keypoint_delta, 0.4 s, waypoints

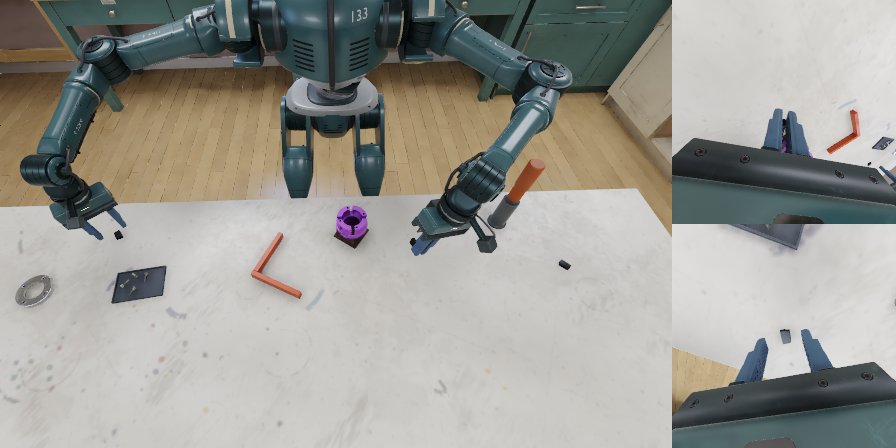R -575 673 445, 0 100 0, -77 0 -64, 47. L 175 612 347, -31 95 -8, -88 -32 -35, 7. Base. Camera 724, -1 83 56, 100 1 0

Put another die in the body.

R500500500 L488502527489496517478492488
